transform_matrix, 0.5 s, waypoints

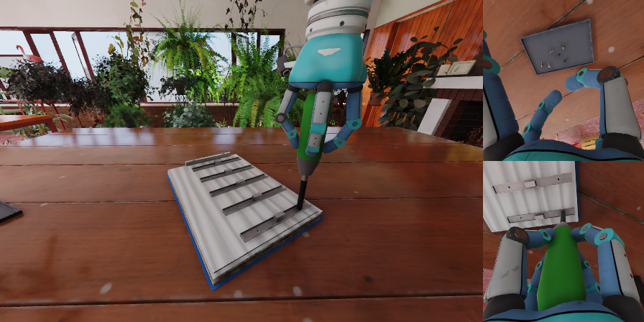R 328 -224 140, 1 -1 -100, -71 -71 0, 26, tips 0 -20 122, 20 0 122, 0 19 122, -21 0 122. L 552 322 142, 0 0 -100, -21 -98 0, 11, tips 0 12 111, 96 0 109, 0 -12 111, -93 0 111. Base. Head -24 25. Camera 162 -37 217, 83 -36 -42, -40 -92 0
right matrix: 0.709 -0.705 0.008 0.328 -0.705 -0.709 -0.006 -0.224 0.010 -0.001 -1.000 0.140; gripper: 0.026; thumb: 0.000 -0.020 0.122; index: 0.020 0.000 0.122; middle: 0.000 0.019 0.122; ring: -0.021 0.000 0.122
left matrix: 0.977 -0.215 0.000 0.552 -0.215 -0.977 -0.002 0.322 0.000 0.002 -1.000 0.142; gripper: 0.011; thumb: 0.000 0.012 0.111; index: 0.096 0.000 0.109; middle: 0.000 -0.012 0.111; ring: -0.093 0.000 0.111
base: 0.000 0.000 0.000
head: -0.415 0.437

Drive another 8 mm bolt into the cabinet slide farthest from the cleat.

right matrix: 0.708 -0.706 0.007 0.328 -0.706 -0.708 -0.009 -0.224 0.011 0.001 -1.000 0.137; gripper: 0.012; thumb: 0.001 0.010 0.101; index: -0.020 -0.004 0.088; middle: 0.002 -0.019 0.092; ring: 0.018 -0.004 0.090
left matrix: 0.977 -0.212 -0.001 0.552 -0.212 -0.977 -0.002 0.322 0.000 0.003 -1.000 0.142; thumb: 0.000 0.012 0.112; ring: -0.096 0.000 0.109
head: -0.417 0.437
